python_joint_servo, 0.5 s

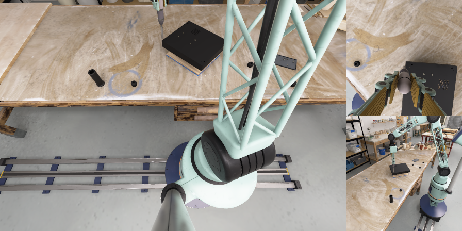R joints 6 20 102 -2 56 -25, 719 -81 314, 2 -2 -100, 33 -94 3, 31. Torso joints 6. Base. Head -26 65. Camera 35 183 653, 38 -19 -91, -44 -90 0
arm.servo_j([0.106, 0.352, 1.788, -0.028, 0.983, -0.430])
arm.gripper.move(0.031)
torso.move(0.006)
base.move(0.000, 0.000, 0.000)
head.move(-0.454, 1.135)

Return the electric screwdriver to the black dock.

arm.servo_j([-0.078, 0.339, 1.794, -0.011, 1.005, -0.256])
arm.gripper.move(0.000)
